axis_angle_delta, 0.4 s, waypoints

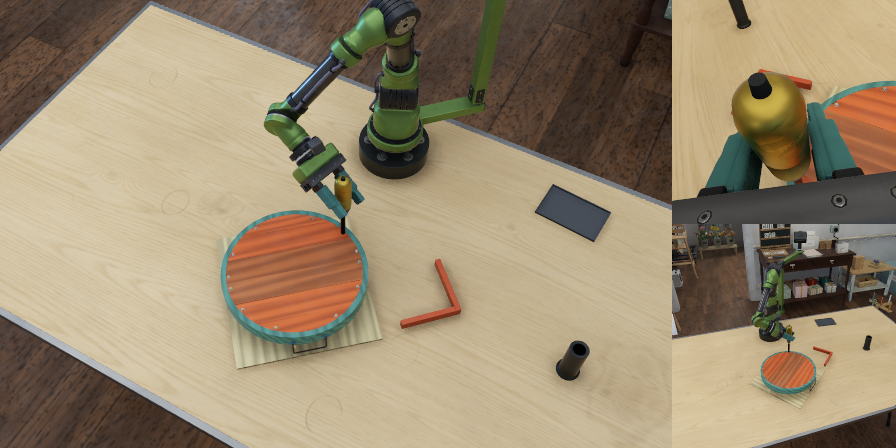R 260 -192 200, 75 43 -50, 50 -87 0, 40. Camera 1132 -463 1468, -54 15 -83, 28 96 -1

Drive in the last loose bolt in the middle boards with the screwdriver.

position: 0.0 0.1 -0.4; rotation: -0.59 0.56 0.57 0.3; gripper: 0.0
